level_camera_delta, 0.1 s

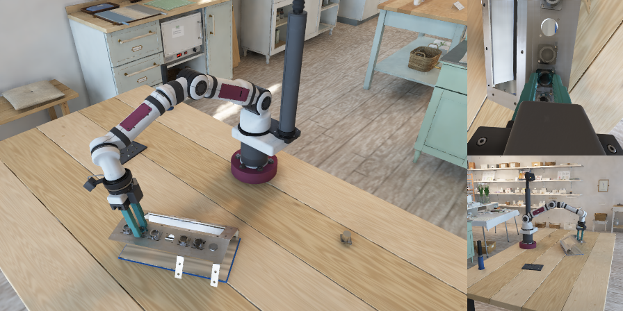R -248 726 672, 19 98 -5, -26 0 -97, 24. Camera 850, 0 59 81, 100 0 0

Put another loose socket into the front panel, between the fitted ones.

R501500500500499500515
